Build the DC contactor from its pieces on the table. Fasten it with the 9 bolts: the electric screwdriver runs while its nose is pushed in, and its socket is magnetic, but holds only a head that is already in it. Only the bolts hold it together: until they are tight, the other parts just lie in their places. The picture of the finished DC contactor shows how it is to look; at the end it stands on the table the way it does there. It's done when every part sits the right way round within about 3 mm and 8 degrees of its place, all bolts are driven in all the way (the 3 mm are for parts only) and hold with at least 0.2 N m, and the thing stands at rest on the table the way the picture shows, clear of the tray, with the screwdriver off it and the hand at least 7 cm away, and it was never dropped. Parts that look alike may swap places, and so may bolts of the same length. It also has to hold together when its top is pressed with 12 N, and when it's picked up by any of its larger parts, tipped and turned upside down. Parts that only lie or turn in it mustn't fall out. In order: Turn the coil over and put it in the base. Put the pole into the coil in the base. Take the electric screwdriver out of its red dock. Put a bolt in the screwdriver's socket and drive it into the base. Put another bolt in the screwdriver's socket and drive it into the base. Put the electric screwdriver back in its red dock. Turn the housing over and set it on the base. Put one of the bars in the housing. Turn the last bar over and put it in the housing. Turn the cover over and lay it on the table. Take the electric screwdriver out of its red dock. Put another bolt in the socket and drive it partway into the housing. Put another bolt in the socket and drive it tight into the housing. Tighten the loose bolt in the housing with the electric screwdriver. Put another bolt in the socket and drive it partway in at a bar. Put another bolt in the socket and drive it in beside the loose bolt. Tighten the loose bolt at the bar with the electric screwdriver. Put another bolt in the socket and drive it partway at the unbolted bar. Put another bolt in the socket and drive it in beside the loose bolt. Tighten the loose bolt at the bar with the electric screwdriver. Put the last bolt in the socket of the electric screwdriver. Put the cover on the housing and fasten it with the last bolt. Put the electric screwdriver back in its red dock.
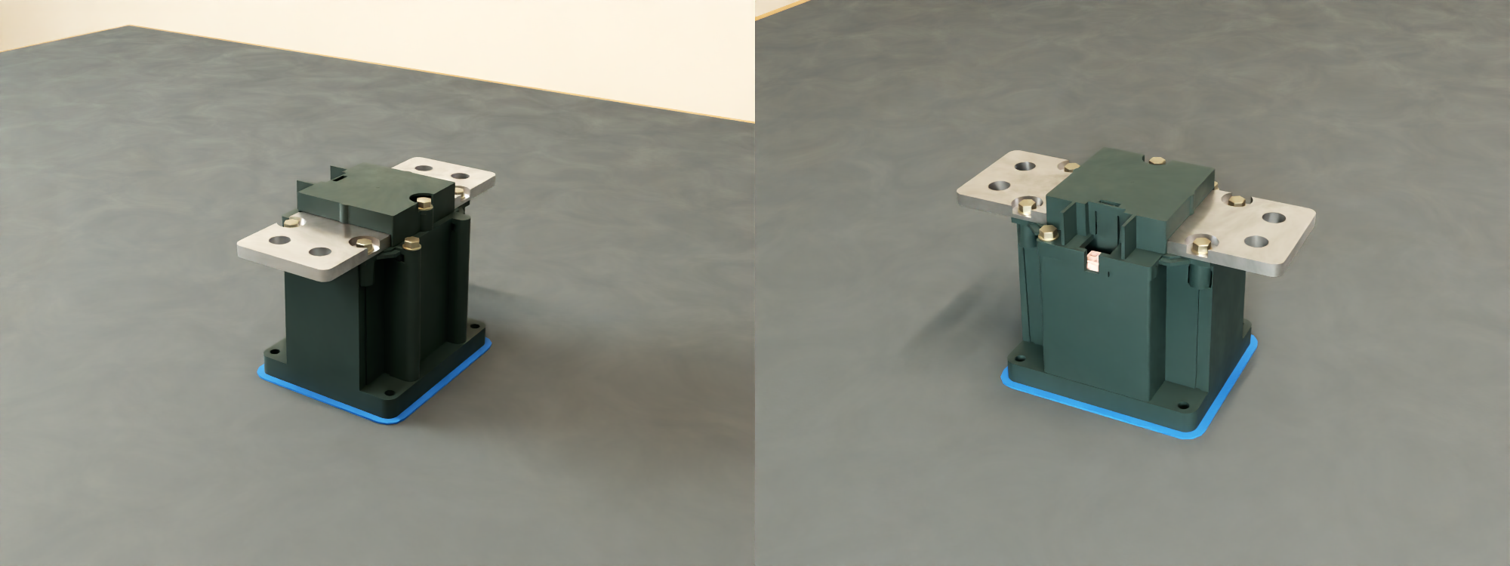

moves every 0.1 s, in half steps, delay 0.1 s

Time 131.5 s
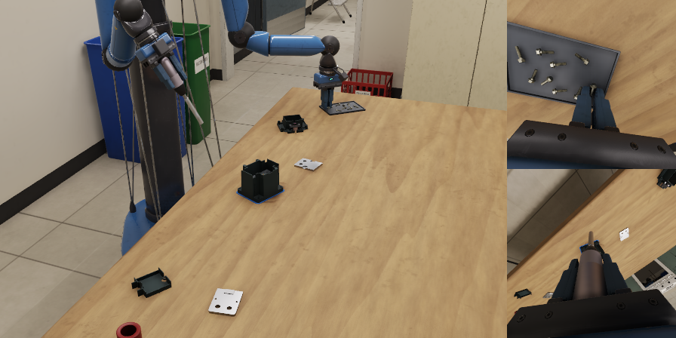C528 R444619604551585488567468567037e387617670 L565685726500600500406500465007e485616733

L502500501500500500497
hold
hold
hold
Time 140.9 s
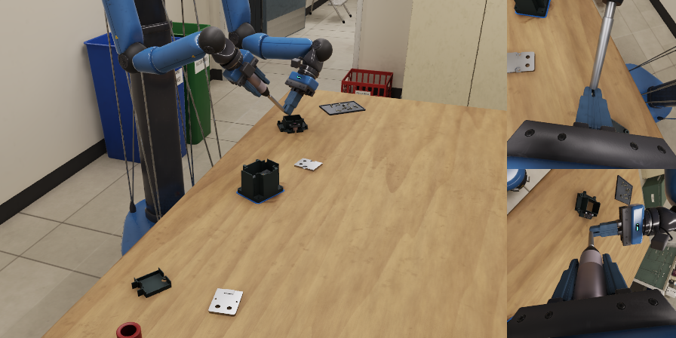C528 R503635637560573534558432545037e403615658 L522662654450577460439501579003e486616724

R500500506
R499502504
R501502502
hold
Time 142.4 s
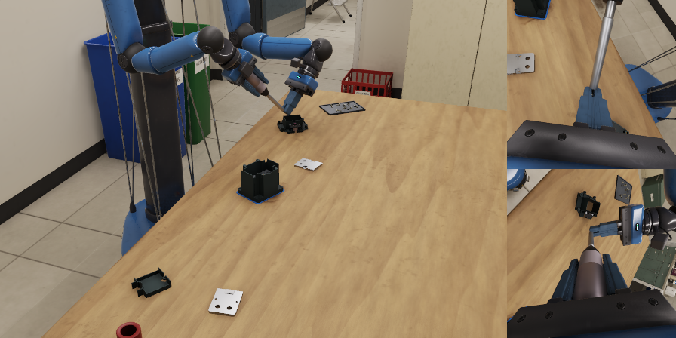C528 R502635637560572534557431544037e402616658 L521661654449576460439501579003e486616724

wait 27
L500500500500500500519
hold
hold
hold
hold
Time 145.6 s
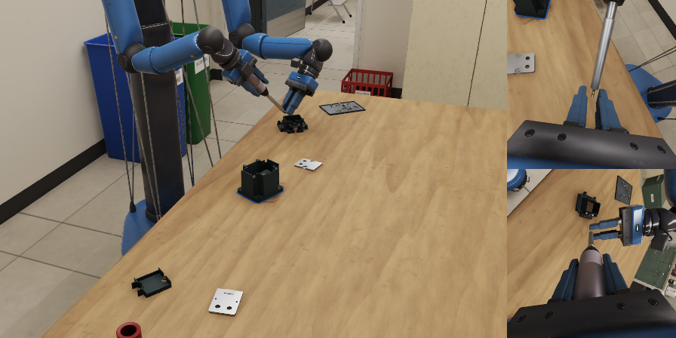C528 R502635637560572534557431544037e402615658 L521661654449576460439501579022e486616724

hold
hold
hold
hold
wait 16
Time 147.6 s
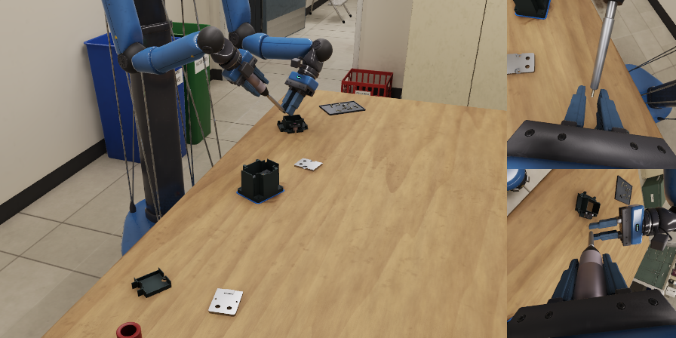C528 R502635637560572534557431544037e402615658 L521661654449576460439501579022e486616724

hold
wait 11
R498494499 L501496502
R495490497 L503494503
R495488489498500501500 L510490512499502496500
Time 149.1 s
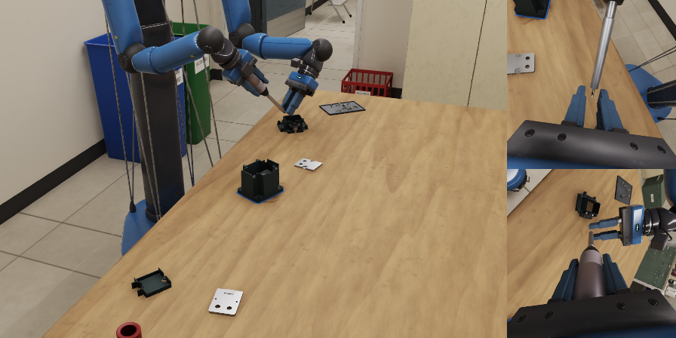C528 R502634637560572534557431544037e402615658 L522661654449576460439501579022e486616724

R493486477497498503500 L519488521495508491500
R495482462492496509500 L526492532491516484497
R499480448488496514500 L534496542489524476500
R505482434484496517500 L539504553486532469500
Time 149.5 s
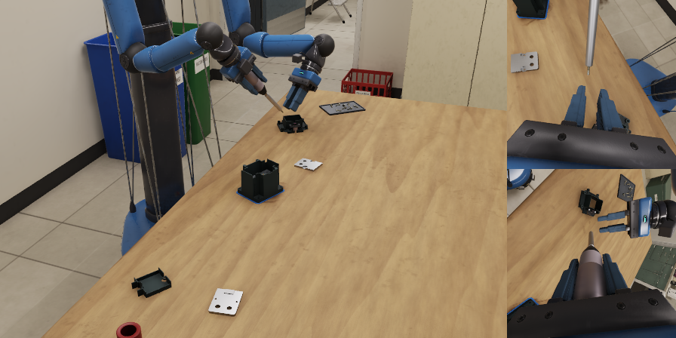C528 R501632632557575533559435548037e405615655 L526659659452578460444508583022e487616725

R508484424481494520500 L543512560484540461500
R513486419477492522500 L547518565485546459497
R513484414475492522500 L548520569489550457500
R514484410476492524500 L549522571491552457497
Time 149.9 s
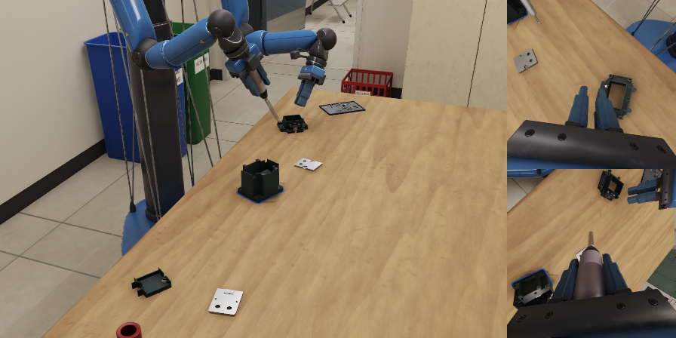C528 R503628613541589522566455560037e421607642 L537662673466587464482532593016e485616729

R512484409476494524500 L548526569493554458500
R512482409476494524500 L546526569496556461497
R514482410476492524500 L545522570500558465500
R516484416477492522500 L544522568502560466500
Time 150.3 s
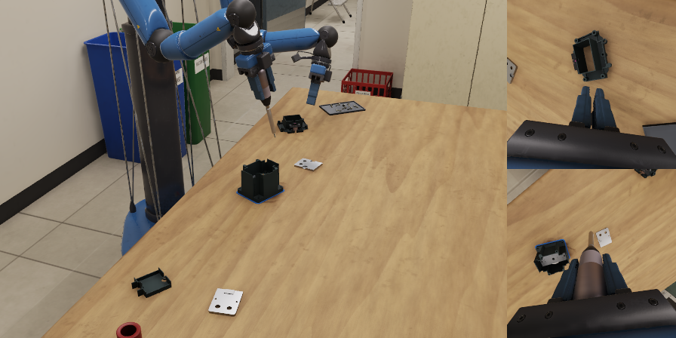C528 R505625595524596510568476569037e431599634 L546667687478593470525535590009e484616730

R515492426481494519500 L546522568505560469500
R512498442484496515500 L546522569508562470500
R508502458486496510500 L546524569511562474500
R505506475492496507500 L544522568514562477500
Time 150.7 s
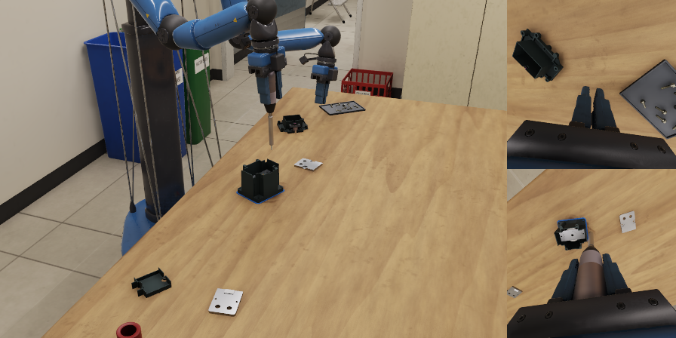C528 R509624577508600495566498575037e442587626 L558673704490598482575519564009e486616731

R503508489 L544520568515562481500
R503504497498500501500 L542518562514558485500
L534514550513548488500
L526512538510536491500
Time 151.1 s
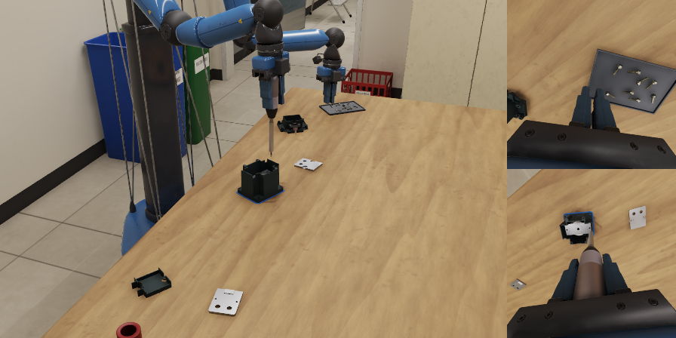C528 R509625575506600493566501575037e443586626 L566677717497600493595505530009e489616731

L518508526506524494500
L509502514505514496500
L502500506
hold
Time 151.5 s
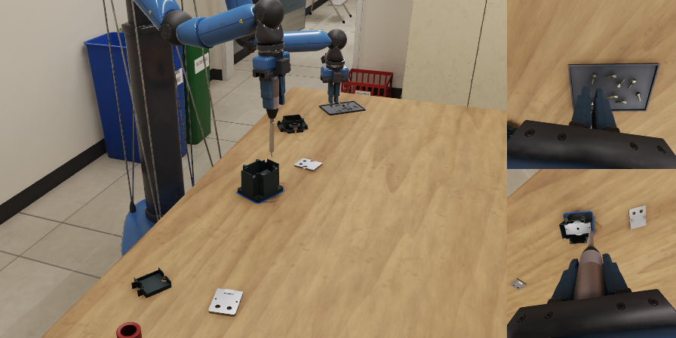C528 R510625575506600493566502575037e443586626 L571678723501600499600499509009e491615732

L500500500500500500500
hold
hold
hold
L498498501
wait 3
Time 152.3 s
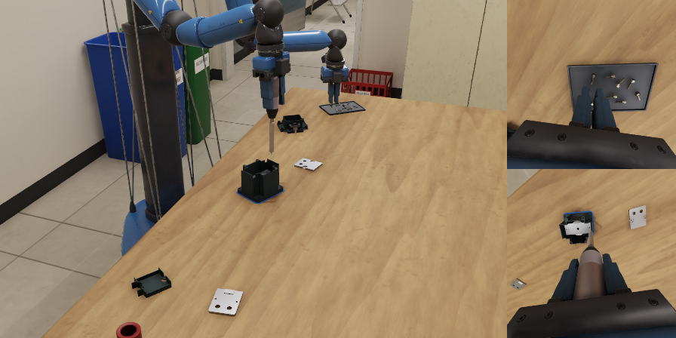C528 R510625575506600493566502575037e443586626 L571678723501600500600499509009e491615732

hold
hold
hold
hold
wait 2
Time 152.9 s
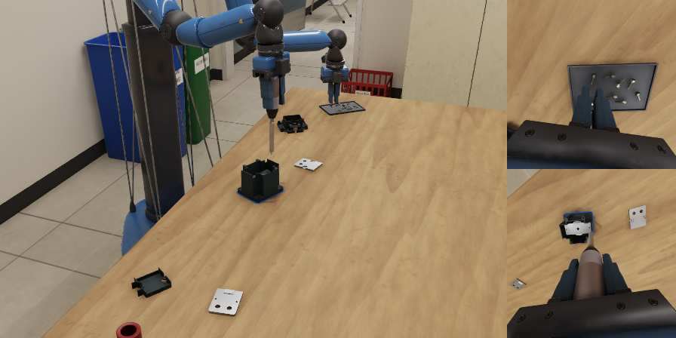C528 R510625575506600493566502575037e443586626 L571678723501600500600499509009e491615732

hold
hold
hold
hold
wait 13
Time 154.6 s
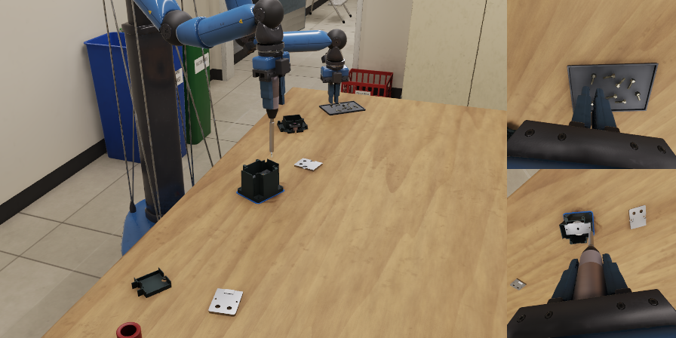C528 R510625575506600493566502575037e443586626 L571678723501600500600499509009e491615732

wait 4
R498498501
R498502501
R498508499
R497516497
R496522495
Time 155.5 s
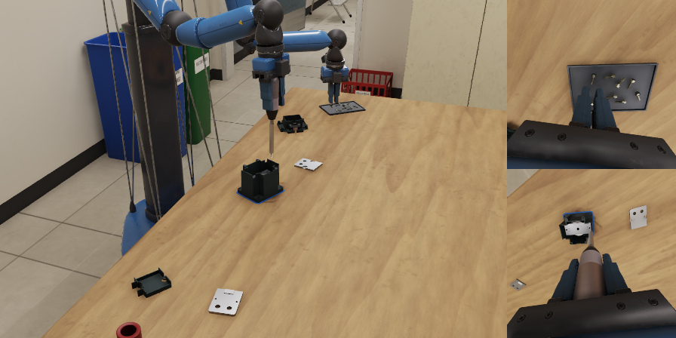C528 R509627575506600493566502575037e443586626 L571678723501600500600499509009e491615732

R497524497
R498524499
R498518499
R498512501
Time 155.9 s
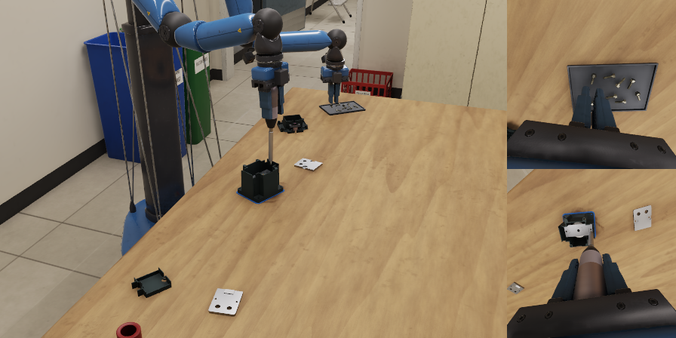C528 R509633574506600493566502575037e442587626 L571678723501600500600499509009e491615732

hold
R501498502
hold
hold
hold
